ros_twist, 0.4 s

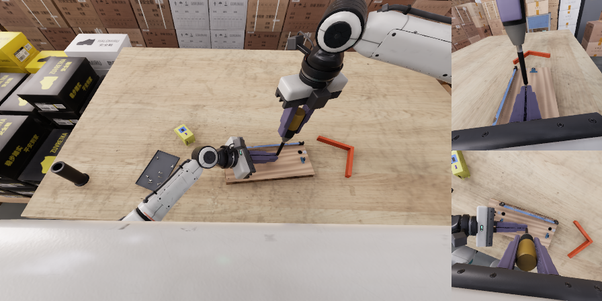R 447 -173 200, 0 0 -100, 27 -96 0, 34. L 443 -160 47, 25 -86 -44, -96 -28 0, 2. Base. Camera 138 1 592, 52 1 -86, 1 -100 0

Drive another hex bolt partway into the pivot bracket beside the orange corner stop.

right_twist: {linear: {x: 0.000, y: 0.000, z: -0.009}, angular: {x: 0.00, y: 0.00, z: 0.00}}
right_gripper: {position: 0.024}
left_twist: {linear: {x: 0.000, y: 0.000, z: 0.000}, angular: {x: 0.00, y: 0.00, z: 0.00}}
left_gripper: {position: 0.003}
cmd_vel: {linear: {x: 0.000, y: 0.000}, angular: {z: 0.000}}
